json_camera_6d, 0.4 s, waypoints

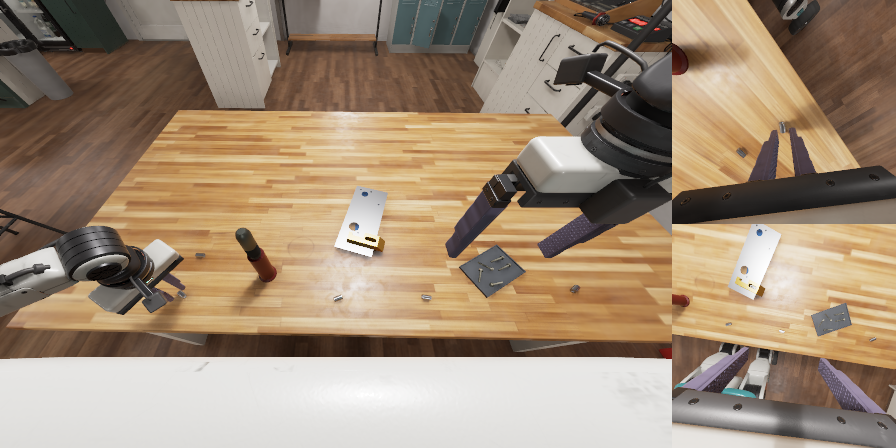R 240 33 323, 0 57 82, 100 0 0, 128. L -390 160 536, -21 46 86, -50 70 -50, 20. Base. Head 0 55. Camera 576, 0 -57 -82
{"right": {"position": [0.240, 0.033, 0.323], "rotation": [0.002, -0.824, 0.567, 1.000, 0.002, 0.000], "gripper": 0.128}, "left": {"position": [-0.390, 0.160, 0.536], "rotation": [0.838, 0.539, -0.087, -0.505, 0.704, -0.499], "gripper": 0.020}, "base": [0.000, 0.000, 0.000], "head": [0.000, 0.960]}

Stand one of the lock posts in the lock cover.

{"right": {"position": [0.240, 0.033, 0.323], "rotation": [0.003, -0.822, 0.569, 1.000, 0.005, 0.002], "gripper": 0.128}, "left": {"position": [-0.394, 0.157, 0.538], "rotation": [0.850, 0.289, -0.440, -0.500, 0.706, -0.502], "gripper": 0.020}, "base": [0.000, 0.000, 0.000], "head": [0.000, 0.960]}
